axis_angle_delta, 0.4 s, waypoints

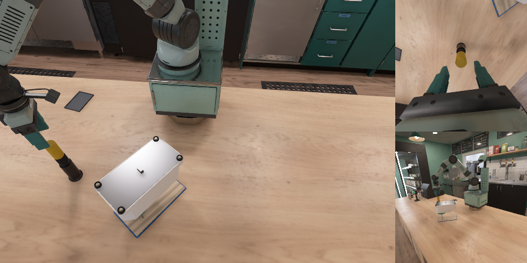R 364 -364 236, 0 0 -100, 88 47 0, 60. Camera 726 97 756, -62 -5 -78, -8 100 1

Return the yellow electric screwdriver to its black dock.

done
